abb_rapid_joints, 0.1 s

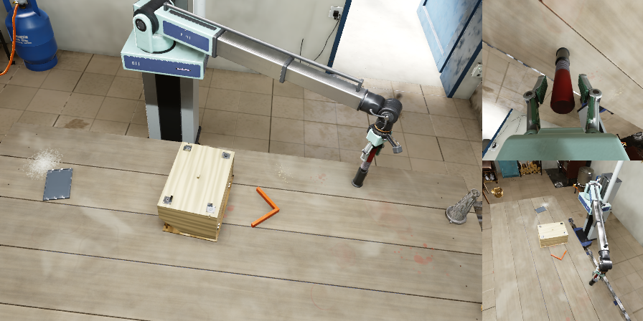R joints -67 89 271 271 0 -88 30, 442 928 182, 0 2 -100, 61 -79 -1, 56. Torso joints 695. Base. Camera 1569 442 1339, -66 -1 -75, -10 99 8
MoveAbsJ [-67.1,89.1,271.2,271.2,0.4,-88.2,29.5], vmax, fine, tool0;
g_MoveTo 56.4;
Set_torso [695.0];
Set_base [0.0,0.0,0.0];

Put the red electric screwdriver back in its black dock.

MoveAbsJ [-67.1,90.1,271.0,271.0,0.4,-89.1,29.5], vmax, fine, tool0;
